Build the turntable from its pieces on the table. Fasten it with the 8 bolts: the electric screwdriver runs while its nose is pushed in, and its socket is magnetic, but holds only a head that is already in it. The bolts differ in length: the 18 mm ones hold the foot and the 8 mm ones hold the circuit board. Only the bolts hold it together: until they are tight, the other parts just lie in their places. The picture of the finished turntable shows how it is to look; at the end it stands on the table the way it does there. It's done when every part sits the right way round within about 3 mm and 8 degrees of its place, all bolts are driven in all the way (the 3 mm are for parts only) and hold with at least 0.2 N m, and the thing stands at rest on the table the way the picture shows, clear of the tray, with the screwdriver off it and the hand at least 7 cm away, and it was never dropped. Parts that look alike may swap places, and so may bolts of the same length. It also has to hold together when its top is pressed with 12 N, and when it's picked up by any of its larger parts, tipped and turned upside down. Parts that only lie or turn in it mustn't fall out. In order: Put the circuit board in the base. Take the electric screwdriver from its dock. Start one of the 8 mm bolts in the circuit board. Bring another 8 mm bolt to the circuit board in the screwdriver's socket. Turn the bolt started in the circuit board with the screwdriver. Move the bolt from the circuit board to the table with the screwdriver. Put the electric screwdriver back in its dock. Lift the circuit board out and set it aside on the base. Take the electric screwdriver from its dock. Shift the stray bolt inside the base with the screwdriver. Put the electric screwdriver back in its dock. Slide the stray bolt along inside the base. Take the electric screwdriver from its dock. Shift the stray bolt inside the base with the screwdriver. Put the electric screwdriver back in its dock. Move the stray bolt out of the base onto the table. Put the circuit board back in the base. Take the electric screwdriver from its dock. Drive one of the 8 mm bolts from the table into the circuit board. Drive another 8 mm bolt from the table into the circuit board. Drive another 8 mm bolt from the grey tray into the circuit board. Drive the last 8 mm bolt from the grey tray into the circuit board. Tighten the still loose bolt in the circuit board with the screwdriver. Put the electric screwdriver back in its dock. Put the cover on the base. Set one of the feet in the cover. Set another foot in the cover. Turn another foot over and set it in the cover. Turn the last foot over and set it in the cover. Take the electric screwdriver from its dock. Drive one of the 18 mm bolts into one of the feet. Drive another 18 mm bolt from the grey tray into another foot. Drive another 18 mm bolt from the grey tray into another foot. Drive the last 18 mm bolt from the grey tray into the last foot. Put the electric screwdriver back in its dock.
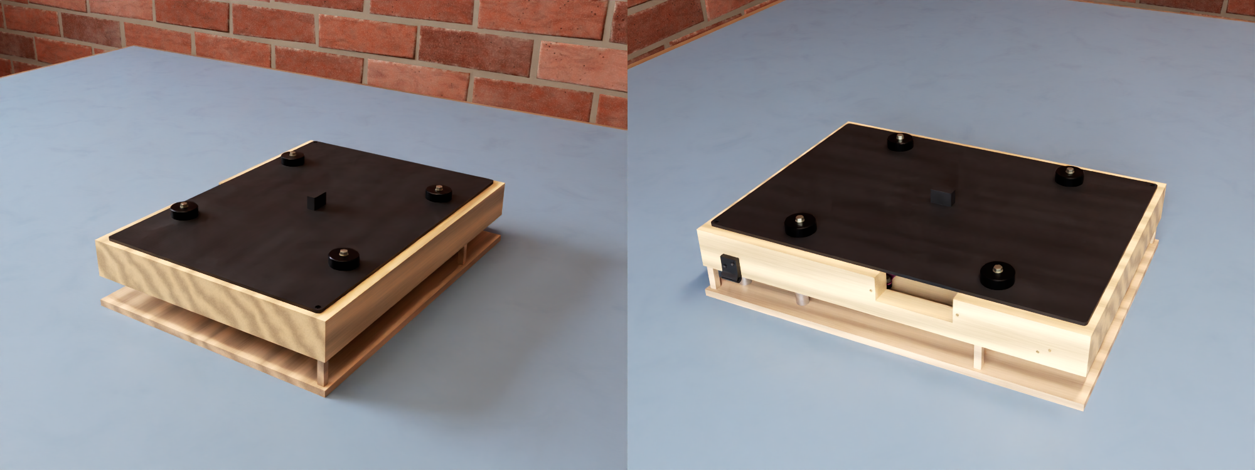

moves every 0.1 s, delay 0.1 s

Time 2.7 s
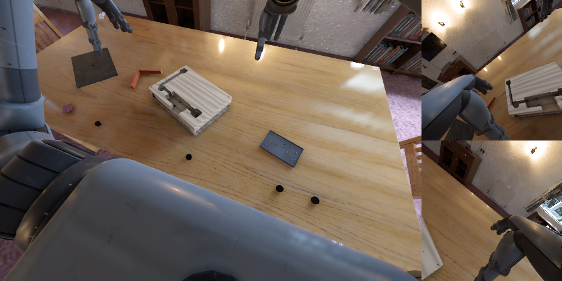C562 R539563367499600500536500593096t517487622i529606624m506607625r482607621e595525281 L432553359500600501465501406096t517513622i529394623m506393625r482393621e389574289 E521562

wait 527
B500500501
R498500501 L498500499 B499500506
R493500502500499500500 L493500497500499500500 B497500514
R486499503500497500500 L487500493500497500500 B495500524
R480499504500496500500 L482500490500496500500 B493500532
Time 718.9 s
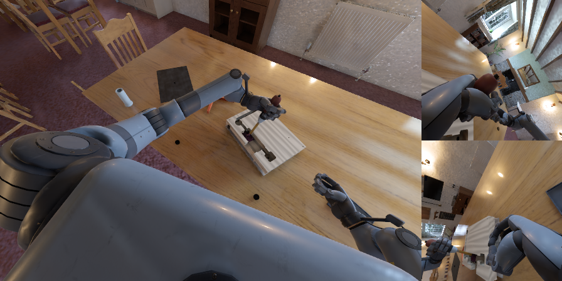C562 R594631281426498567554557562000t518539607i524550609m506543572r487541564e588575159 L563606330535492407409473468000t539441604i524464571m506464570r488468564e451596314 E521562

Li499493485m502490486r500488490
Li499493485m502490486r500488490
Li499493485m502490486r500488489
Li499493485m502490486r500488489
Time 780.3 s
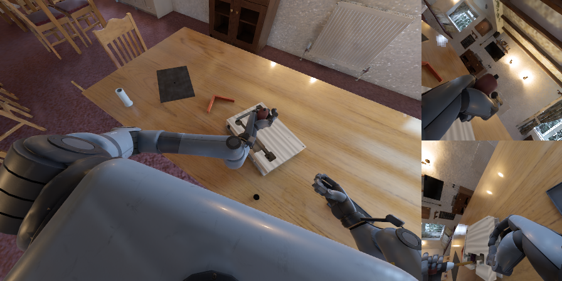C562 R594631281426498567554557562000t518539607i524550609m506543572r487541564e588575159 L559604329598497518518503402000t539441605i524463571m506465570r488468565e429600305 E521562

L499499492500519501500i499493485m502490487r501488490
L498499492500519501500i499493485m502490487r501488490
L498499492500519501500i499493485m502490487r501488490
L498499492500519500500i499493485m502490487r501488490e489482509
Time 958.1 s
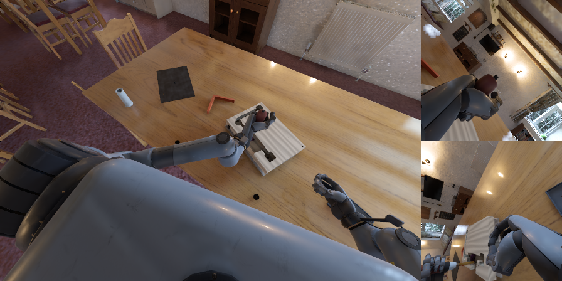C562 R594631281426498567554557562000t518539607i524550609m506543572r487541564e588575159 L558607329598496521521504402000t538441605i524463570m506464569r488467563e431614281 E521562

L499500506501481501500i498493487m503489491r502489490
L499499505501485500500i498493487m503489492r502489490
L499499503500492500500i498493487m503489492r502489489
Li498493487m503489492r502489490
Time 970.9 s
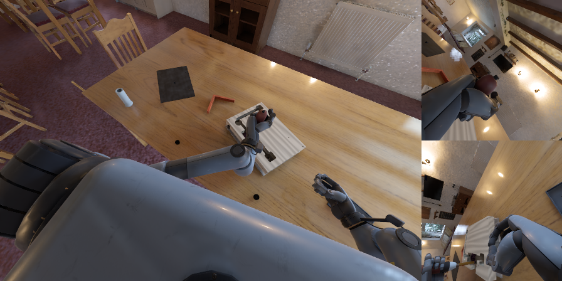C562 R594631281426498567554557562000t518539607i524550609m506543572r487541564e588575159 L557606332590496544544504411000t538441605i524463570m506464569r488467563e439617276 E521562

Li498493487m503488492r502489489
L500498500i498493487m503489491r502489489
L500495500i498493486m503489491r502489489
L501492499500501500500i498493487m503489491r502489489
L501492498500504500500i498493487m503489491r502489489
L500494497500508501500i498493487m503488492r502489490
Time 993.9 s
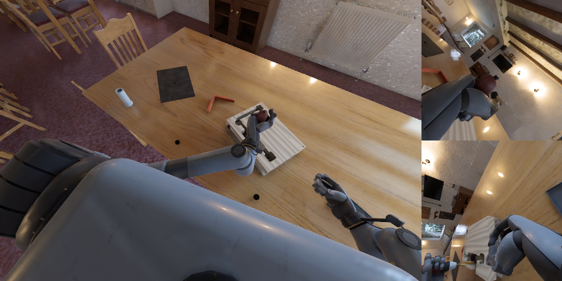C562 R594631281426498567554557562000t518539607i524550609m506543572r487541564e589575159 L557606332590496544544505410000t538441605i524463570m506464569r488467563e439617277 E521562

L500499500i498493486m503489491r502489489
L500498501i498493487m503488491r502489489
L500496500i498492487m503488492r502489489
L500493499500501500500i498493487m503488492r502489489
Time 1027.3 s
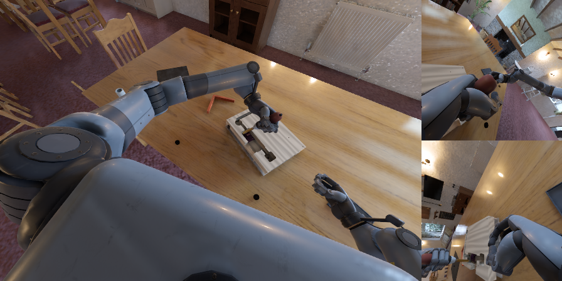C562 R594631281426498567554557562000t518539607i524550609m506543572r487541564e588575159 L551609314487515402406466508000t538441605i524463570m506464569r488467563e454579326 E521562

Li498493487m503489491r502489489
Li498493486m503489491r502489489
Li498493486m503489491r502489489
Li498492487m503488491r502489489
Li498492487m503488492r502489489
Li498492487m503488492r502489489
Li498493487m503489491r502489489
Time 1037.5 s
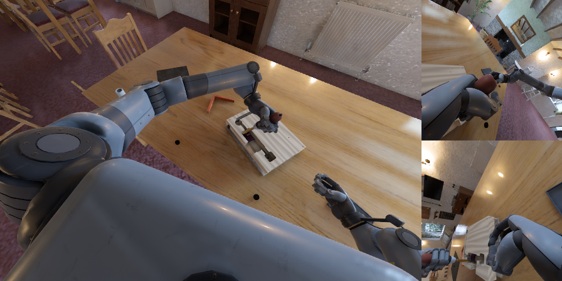C562 R594631281426498567554557562000t518539607i524550609m506543572r487541564e588575159 L551609314487515402406466508000t538441605i524463570m506464569r488467563e454579326 E521562

L498502501i498493487m503488491r502489489
L499502500i498493487m503488491r502489489
L500501500i498493487m503488491r502489489
Li498492486m503489491r502489489
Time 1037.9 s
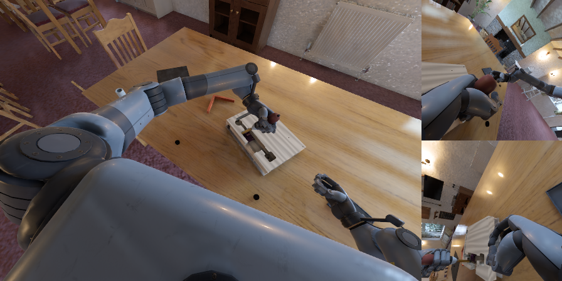C562 R594631281426498567554557562000t518539607i524550609m506543572r487541564e588575159 L550610314487515402406466508000t538441605i524463570m506464569r488467563e454580325 E521562

L500500500i498492486m503489491r502489489
Li498492487m503489491r502489489
Li498492487m503488491r502489489
L500499500i498493487m503488491r502489489
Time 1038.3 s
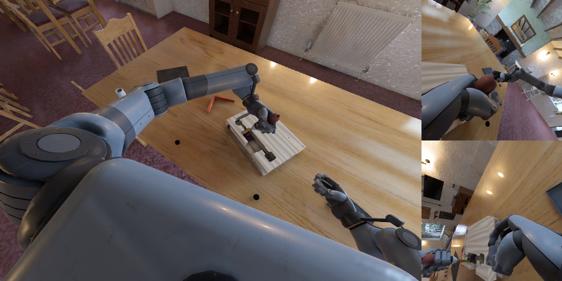C562 R594631281426498567554557562000t518539607i524550609m506543572r487541564e588575159 L550611314487515402406466508000t538441605i524463570m506464569r488467563e454580325 E521562

Li498493487m503488491r502489489
Li498493487m503489491r502489489
Li498492487m503489491r502489489
Li498492487m503489491r502489489
Li498493487m503488491r502489489
Li498493487m503488491r502489489
Li498493487m503489491r502489489
Li498492486m503489491r502489489
Li498492486m503489491r502489489
Li498492487m503488491r502489489
Li498492487m503488491r502489489
Li498493487m503488491r502489489
Li498493487m503489491r502489489
Li498493487m503489491r502489489
Li498492487m503489491r502489489
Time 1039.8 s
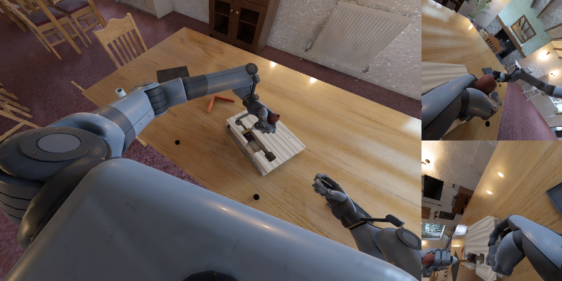C562 R594631281426498567554557562000t518539607i524550609m506543572r487541564e588575159 L550611315487515402406466508000t538441605i524463570m506464569r488467563e454580325 E521562

Li498492487m503488491r502489489
Li498493487m503488491r502489489
Li498493487m503489491r502489489
Li498493487m503489491r502489489
Li498492487m503489491r502489489
Li498492487m503488491r502489489
Li498493487m503488491r502489489
Li498493487m503489491r502489489
Li498493486m503489491r502489489
Li498492486m503489491r502489489
Li498492487m503488491r502489489
Li498492487m503488491r502489489
Li498493487m503489491r502489489
Li498493487m503489491r502489489
Li498493487m503489491r502489489
Li498492487m503489491r502489489
Li498492487m503488491r502489489
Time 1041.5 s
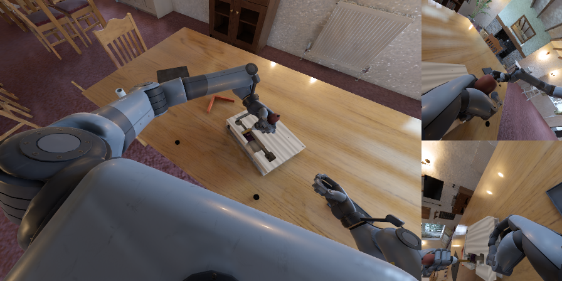C562 R594631281426498567554557562000t518539607i524550609m506543572r487541564e588575159 L550611315487515402406466508000t538441605i524463570m506464569r488467563e454580325 E521562

Li498492487m503488491r502489489
Li498493487m503489491r502489489
Li498493487m503489491r502489489
Li498493487m503489491r502489489
Li498492487m503489491r502489489
Li498492487m503489491r502489489
Li498493487m503489491r502489489
Li498493487m503488491r502489489
Li498493487m503488491r502489489
Li498492487m503489491r502489489
Li498492486m503489491r502489489
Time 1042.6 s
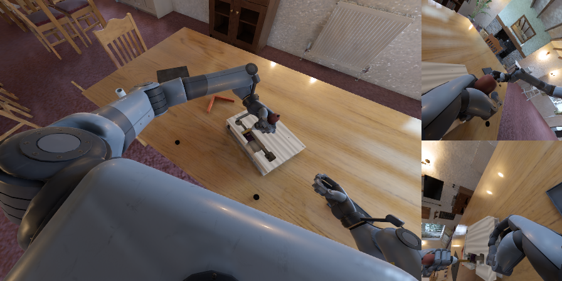C562 R594631281426498567554557562000t518539607i524550609m506543572r487541564e588575159 L550611315487515402406466508000t538441605i524463570m506464569r488467563e454580325 E521562

Li498493487m503489491r502489489
Li498493487m503489491r502489489
Li498492487m503488491r502489489
Li498492487m503488491r502489489
Li498493487m503489491r502489489
Li498493487m503489491r502489489
Li498493487m503489491r502489489
Li498492487m503489491r502489489
Li498492487m503488491r502489489
Li498493487m503488491r502489489
Li498493487m503489491r502489489
Li498493486m503489491r502489489
Li498492486m503489491r502489489
Li498492487m503489491r502489489
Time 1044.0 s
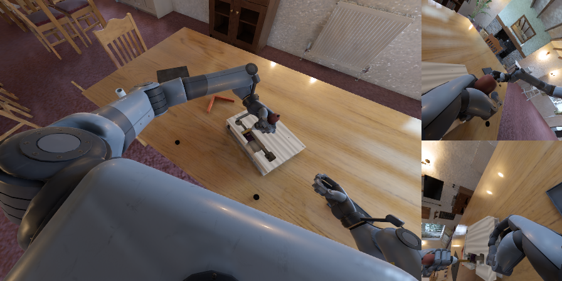C562 R594631281426498567554557562000t518539607i524550609m506543572r487541564e588575159 L550611315487515402406466508000t538441605i524463570m506464569r488467563e454580325 E521562

Li498492487m503488491r502489489
Li498492487m503488491r502489489
Li498493487m503489491r502489489
Li498493487m503489491r502489489
Li498493487m503489491r502489489
Li498492487m503489491r502489489
Li498492487m503489491r502489489
Li498492487m503489491r502489489
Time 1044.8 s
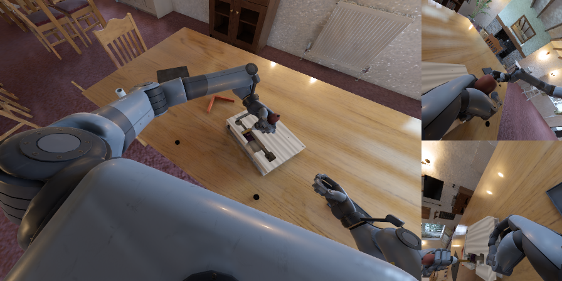C562 R594631281426498567554557562000t518539607i524550609m506543572r487541564e588575159 L550611315487515402406466508000t538441605i524463570m506464569r488467563e454580325 E521562

Li498493487m503489491r502489489
Li498493487m503489491r502489489
Li498493487m503488491r502489489
Li498492487m503488491r502489489
Li498492487m503489491r502489489
Li498493487m503489491r502489488
Li498493487m503489491r502489488
Li498492487m503488491r502489489
Li498492487m503488491r502489489
Li498492487m503488491r502489489
Li498493487m503488491r502489489
Li498493487m503488491r502489489
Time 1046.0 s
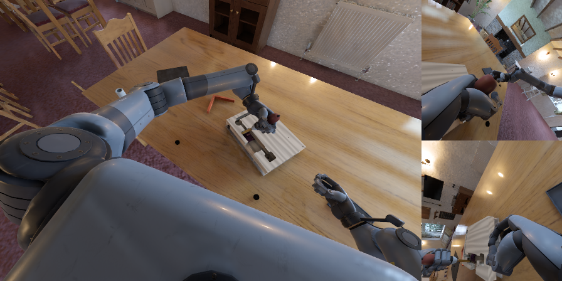C562 R594631281426498567554557562000t518539607i524550609m506543572r487541564e588575159 L550611315487515402406466508000t538441605i524463570m506464569r488468563e454580325 E521562

Li498492487m503488491r502489489
Li498492487m503488491r502489489
Li498492487m503488491r502489489
Li498493487m503488491r502489489
Li498493487m503488491r502489489
Li498492487m503488491r502489489
Li498492487m503488491r502489489
Li498492487m503488491r502489489
Li498493487m503488491r502489489
Li498493487m503488491r502489489
Li498492487m503488491r502489489
Li498492487m503488491r502489489
Li498492487m503488491r502489489
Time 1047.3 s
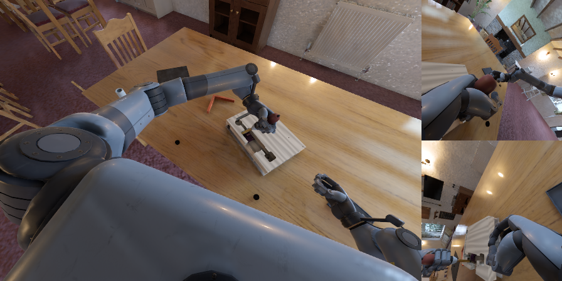C562 R594631281426498567554557562000t518539607i524550609m506543572r487541564e588575159 L550611315487515402406466508000t538441605i524463570m506464569r488468563e454580325 E521562

Li498493487m503488491r502489489
Li498493487m503488491r502489490
Li498492487m503488491r502489490
Li498492487m503488491r502489489
Li498493486m503489491r502489489
Li498493486m503489491r502489489
Li498492487m503489491r502489489
Li498492487m503489491r502489489
L499500500i498492487m503489491r502489489
L499501500i498493487m503489491r502489489
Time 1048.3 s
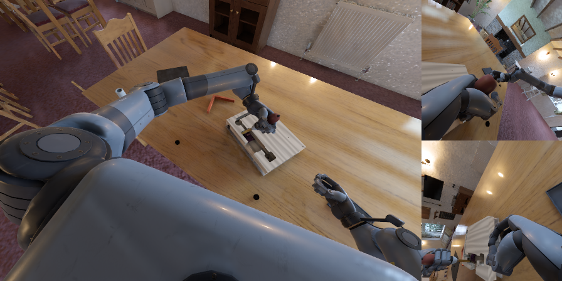C562 R594631281426498567554557562000t518539607i524550609m506543572r487541564e588575159 L550611315487515402406466508000t538441605i524463570m506464569r488467563e454580325 E521562

Li498493487m503489491r502489489
L500501500i498492487m503489491r502489489
Li498492487m503489491r502489489
L499500499i498493487m503489491r502489489
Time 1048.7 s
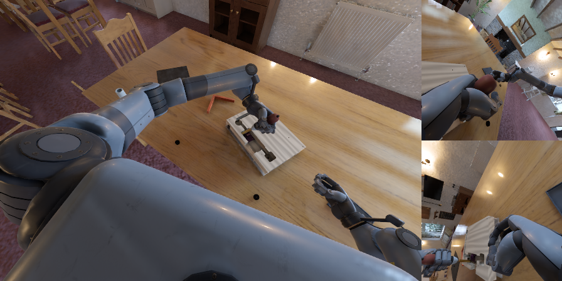C562 R594631281426498567554557562000t518539607i524550609m506543572r487541564e588575159 L550611315487515402406466508000t538441605i524463570m506464569r488467563e454580325 E521562

L499500499i498493487m503489491r502489489
L500501500i498493486m503488491r502489489
Li498492486m503488491r502489489
Li498492487m503488491r502489489
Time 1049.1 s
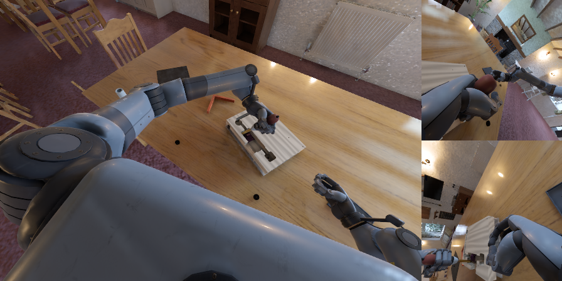C562 R594631281426498567554557562000t518539607i524550609m506543572r487541564e588575159 L550612315487515402406465508000t538441605i524463570m506464569r488467563e454580325 E521562

Li498492487m503489491r502489489
Li498493487m503489491r502489489
Li498493487m503489491r502489489
Li498493487m503488491r502489489
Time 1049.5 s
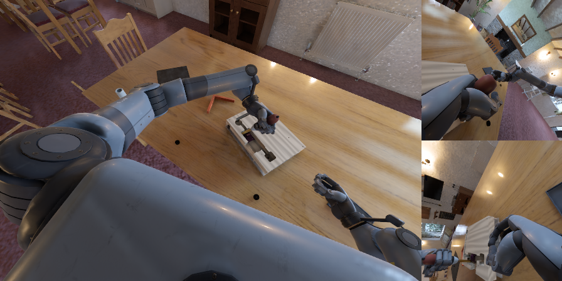C562 R594631281426498567554557562000t518539607i524550609m506543572r487541564e588575159 L550612315487515402407465507000t538441605i524463570m506464569r488467563e454580325 E521562

Li498492487m503488491r502489489
Li498492487m503489491r502489489
Li498493487m503489491r502489489
Li498493487m503489491r502489489
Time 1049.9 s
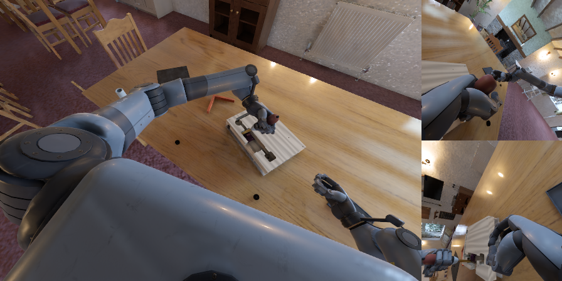C562 R594631281426498567554557562000t518539607i524550609m506543572r487541564e588575159 L550612315487515402407465507000t538441605i524463570m506464569r488467563e454580325 E521562

Li498493487m503489491r502489489
Li498492486m503488491r502489489
Li498492486m503488491r502489490
Li498492487m503489491r502489490
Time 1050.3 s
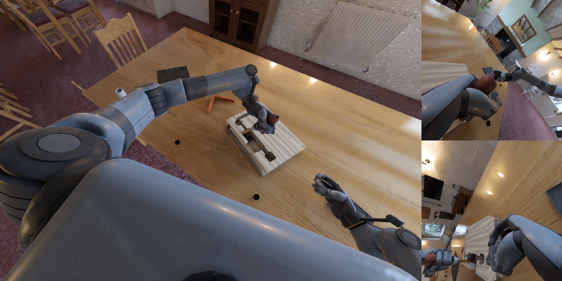C562 R594631281426498567554557562000t518539607i524550609m506543572r487541564e588575159 L550612315487515402407465507000t538441605i524463570m506464569r488467563e454580325 E521562

Li498493487m503489491r502489489
Li498493487m503489491r502489489
Li498493486m503489491r502489489
Li498492486m503489491r502489489
Li498492487m503489491r502489489
Li498492487m503488491r502489490
Li498493487m503488491r502489490
Li498493487m503489491r502489489
Li498493486m503489491r502489489
Li498493486m503489491r502489489
Li498492487m503489491r502489489
Li498492487m503489491r502489489
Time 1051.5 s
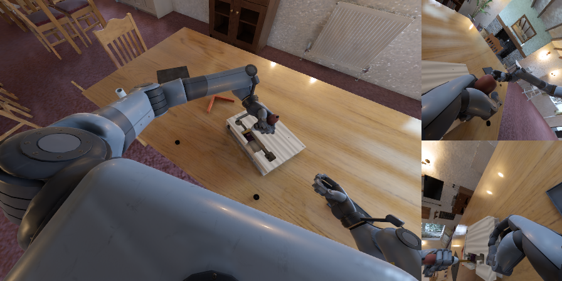C562 R594631281426498567554557562000t518539607i524550609m506543572r487541564e588575159 L550612315487515402407465507000t538441605i524463570m506464569r488467563e454580325 E521562

Li498492487m503489491r502489489
Li498493487m503489491r502489489
Li498493487m503489491r502489490
Li498493487m503489491r502489490
Li498492487m503489491r502489489
Li498492486m503489491r502489489
Li498493487m503489491r502489489
Li498493487m503489491r502489490
Li498492487m503489491r502489490
Li498492487m503489491r502489489
Li498493486m503489491r502489489
Li498493487m503489491r502489489
Li498492487m503489491r502489489
Li498492487m503488491r502489490
Li498493487m503488491r502489490
Li498493487m503489491r502489489
Li498493486m503489491r502489489
Li498493486m503489491r502489489
Li498492487m503489491r502489489
Li498492487m503489491r502489490
Li498492487m503489491r502489490
Li498493487m503489491r502489489
Li498493486m503489491r502489489
Li498493486m503489491r502489489
Li498492487m503489491r502489489
Li498492487m503489491r502489490
Li498492487m503489491r502489490
Li498493487m503489491r502489489
Li498493486m503489491r502489489
Li498493486m503489491r502489489
Li498492487m503489491r502489489
Li498492487m503489491r502489490
Li498492487m503489491r502489490
Li498493487m503489491r502489489
Li498493486m503489491r502489489
Li498493486m503489491r502489489
Li498492487m503489491r502489490
Li498492487m503488491r502489490
Li498492487m503488491r502489490
Li498493486m503489491r502489489
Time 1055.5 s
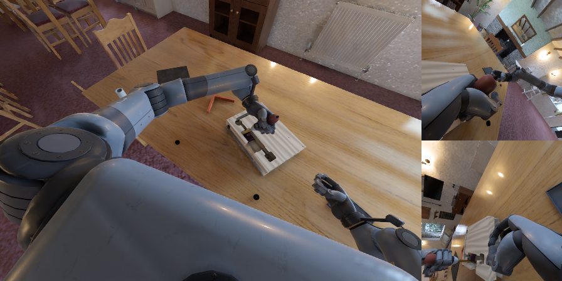C562 R594631281426498567554557562000t518539607i524550609m506543572r487541564e588575159 L550612315487515402407465507000t538441605i524463570m506464569r488467563e454580325 E521562

Li498493486m503489491r502489489
Li498493486m503489491r502489489
Li498492487m503489491r502489489
Li498492487m503489491r502489489
Li498493487m503489491r502489489
Li498493486m503489491r502489489
Li498493486m503489491r502489489
Li498493486m503489491r502489489
Li498492487m503489491r502489490
Li498492487m503489491r502489490
Li498493487m503489491r502489490
Li498493486m503489491r502489489
Li498493486m503489491r502489489
Li498493486m503489491r502489489
Li498492487m503489491r502489489
Li498492487m503489491r502489490
Li498492487m503489491r502489490
Li498493486m503489491r502489489
Li498493486m503489491r502489489
Li498493486m503489491r502489489
Li498492487m503489491r502489490
Li498492487m503489491r502489490
Li498493487m503489491r502489489
Li498493486m503489491r502489489
Li498493486m503489491r502489489
Li498492486m503489491r502489489
Li498492487m503489491r502489490
Li498492487m503489491r502489490
Li498493487m503489491r502489489
Li498493486m503489491r502489489
Li498493486m503489491r502489489
Li498492486m503489491r502489489
Li498492487m503488491r502489490
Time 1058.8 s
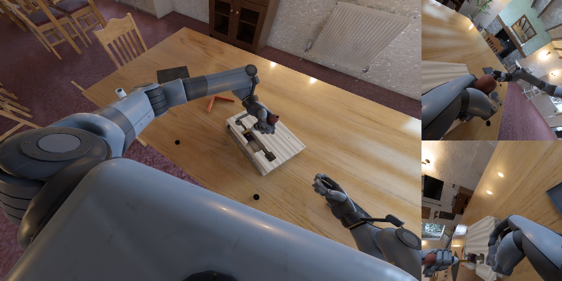C562 R594631281426498567554557562000t518539607i524550609m506543572r487541564e588575159 L550612315487515402407465507000t538441605i524463570m506464569r488467563e454580325 E521562

L500499499i498492487m503488491r502489490
L501498499i498493487m503489491r502489489
L501498499i498493486m503489491r502489489
Li498493486m503489491r502489489
Li498492486m503489491r502489489
Li498492487m503489491r502489489
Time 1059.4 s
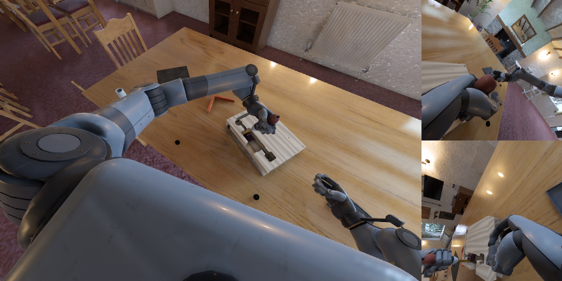C562 R594631281426498567554557562000t518539607i524550609m506543572r487541564e588575159 L550611314487515402406465508000t538441605i524463570m506464569r488467563e454580325 E521562

L500499500i498492487m503489491r502489489
Li498493487m503489491r502489489
Li498493486m503489491r502489489
Li498493486m503489491r502489489
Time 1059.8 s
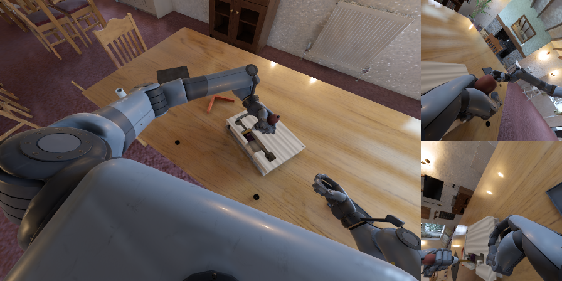C562 R594631281426498567554557562000t518539607i524550609m506543572r487541564e588575159 L550611314487515402406466508000t538441605i524463570m506464569r488467563e454580325 E521562

Li498492487m503489491r502489489
Li498492487m503489491r502489490
Li498492487m503489491r502489490
Li498493487m503489491r502489489
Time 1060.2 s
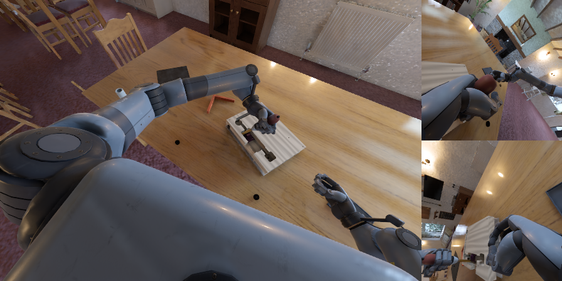C562 R594631281426498567554557562000t518539607i524550609m506543572r487541564e588575159 L550611314487515402406466508000t538441605i524463570m506464569r488467563e454580325 E521562

Li498493487m503489491r502489489
Li498492486m503489491r502489489
Li498492486m503489491r502489489
Li498492487m503489491r502489489
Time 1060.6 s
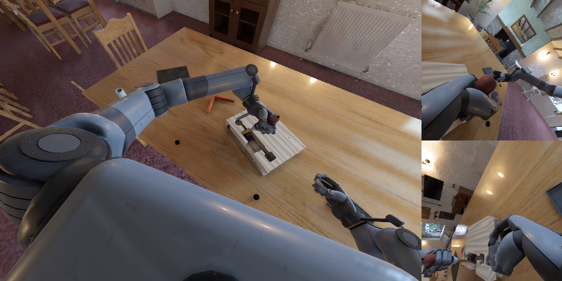C562 R594631281426498567554557562000t518539607i524550609m506543572r487541564e588575159 L550611314487515402406466508000t538441605i524463570m506464569r488467563e454580325 E521562

Li498492487m503489491r502489489
Li498492487m503489491r502489489
Li498493487m503489491r502489489
Li498493487m503489491r502489489
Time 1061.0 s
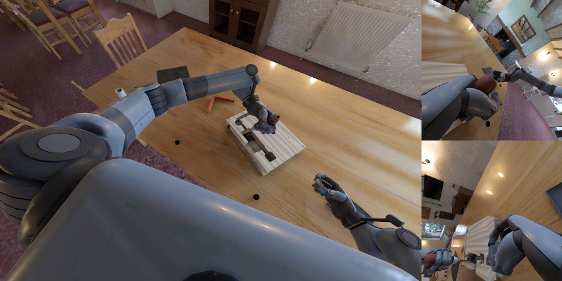C562 R594631281426498567554557562000t518539607i524550609m506543572r487541564e588575159 L550611314487515402406466508000t538441605i524463570m506464569r488467563e454580325 E521562

Li498492487m503489491r502489489
Li498492487m503489491r502489489
Li498492487m503489491r502489489
Li498493487m503489491r502489489
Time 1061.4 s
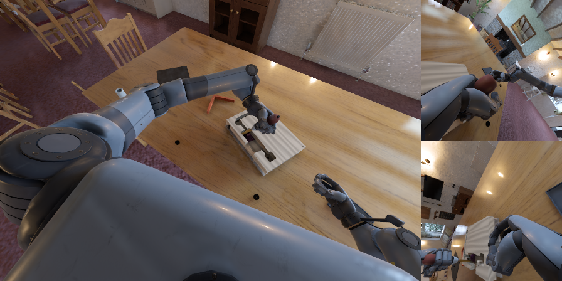C562 R594631281426498567554557562000t518539607i524550609m506543572r487541564e588575159 L550611314487515402406466508000t538441605i524463570m506464569r488467563e454580325 E521562

Li498493487m503489491r502489489
Li498492487m503489491r502489489
Li498492486m503489491r502489489
Li498492487m503489491r502489489
Li498492487m503489491r502489489
Li498492487m503489491r502489489
Li498493487m503489491r502489489
Li498493487m503489491r502489489
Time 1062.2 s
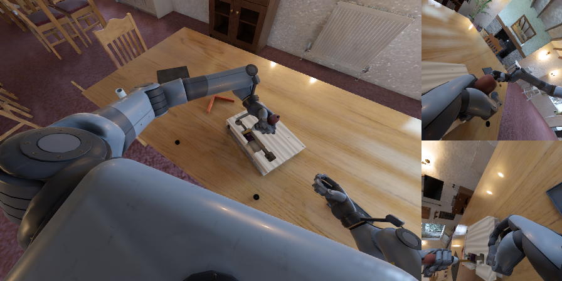C562 R594631281426498567554557562000t518539607i524550609m506543572r487541564e588575159 L550611314487515402406466508000t538441605i524463570m506464569r488467563e454580325 E521562

Li498492487m503489491r502489489
Li498492486m503489491r502489489
Li498492487m503489491r502489489
Li498492487m503489491r502489489
Li498492487m503489491r502489489
Li498493487m503489491r502489489
Li498493487m503489491r502489489
Li498492486m503488491r502489489
Li498492486m503488491r502489489
Li498492487m503489491r502489489
Li498492487m503489491r502489489
Li498492487m503489491r502489489
Li498493487m503489491r502489489
Li498493487m503489491r502489489
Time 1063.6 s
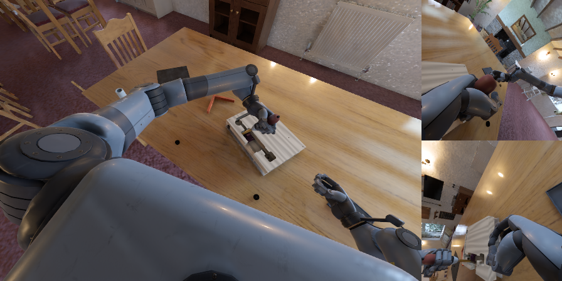C562 R594631281426498567554557562000t518539607i524550609m506543572r487541564e588575159 L550611314487515402406466508000t538441605i524463570m506464569r488467563e454580325 E521562

Li498492487m503489491r502489489
Li498492486m503489491r502489489
Li498492487m503489491r502489489
Li498492487m503489491r502489489
Li498492487m503489491r502489489
Li498493487m503489491r502489489
Li498493487m503489491r502489489
Li498492486m503489491r502489489
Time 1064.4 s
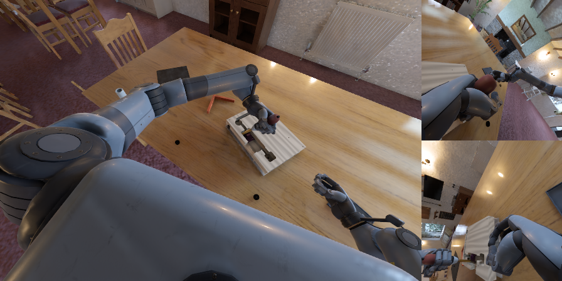C562 R594631281426498567554557562000t518539607i524550609m506543572r487541564e588575159 L550611314487515402406466508000t538441605i524463570m506464569r488467563e454580325 E521562

Li498492486m503489491r502489489
Li498492487m503489491r502489489
Li498492487m503489491r502489489
Li498492487m503489491r502489489
Li498493487m503489491r502489489
Li498493487m503489491r502489489
Li498492487m503489491r502489489
Li498492487m503489491r502489489
Li498492487m503489491r502489489
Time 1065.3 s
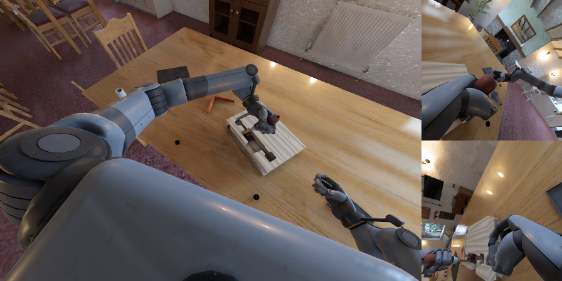C562 R594631281426498567554557562000t518539607i524550609m506543572r487541564e588575159 L550611314487515402406466508000t538441605i524463570m506464569r488467563e454580325 E521562

Li498493487m503489491r502489489
Li498493487m503489491r502489489
Li498492486m503489491r502489489
Li498492486m503489491r502489489
Li498492487m503489491r502489489
Li498492487m503489491r502489489
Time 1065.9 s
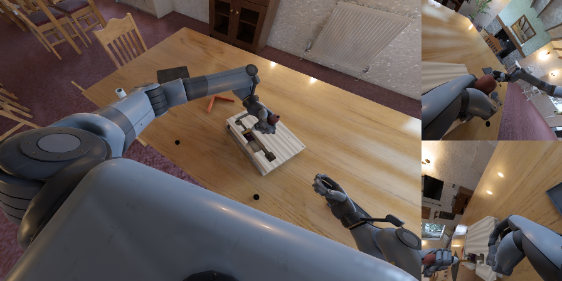C562 R594631281426498567554557562000t518539607i524550609m506543572r487541564e588575159 L550611314487515402406466508000t538441605i524463570m506464569r488467563e454580325 E521562

Li498492487m503489491r502489489
Li498493487m503489491r502489489
Li498493487m503489491r502489489
Li498492487m503489491r502489489
Li498492487m503489491r502489489
Li498492487m503489491r502489489
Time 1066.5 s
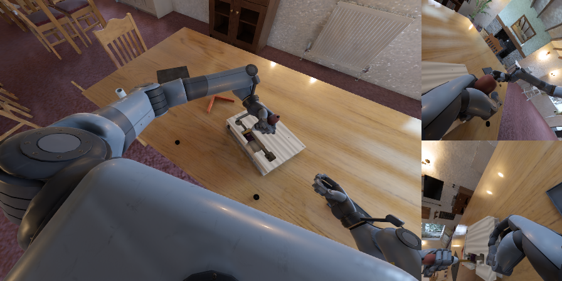C562 R594631281426498567554557562000t518539607i524550609m506543572r487541564e588575159 L550611314487515402406466508000t538441605i524463570m506464569r488467563e454580325 E521562

Li498493487m503489491r502489489
Li498493487m503489491r502489489
Li498492486m503489491r502489489
Li498492486m503489491r502489489
Li498492487m503489491r502489489
Li498492487m503489491r502489489
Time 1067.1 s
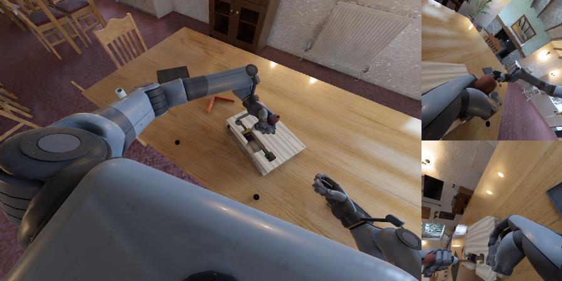C562 R594631281426498567554557562000t518539607i524550609m506543572r487541564e588575159 L550611314487515402406466508000t538441605i524463570m506464569r488467563e454580325 E521562

Li498492487m503489491r502489489
Li498492487m503489491r502489489
Li498493487m503489491r502489489
Li498493487m503489491r502489489
Li498492487m503489491r502489489
Li498492486m503489491r502489489
Li498492487m503489491r502489489
Li498492487m503489491r502489489
Li498492487m503489491r502489489
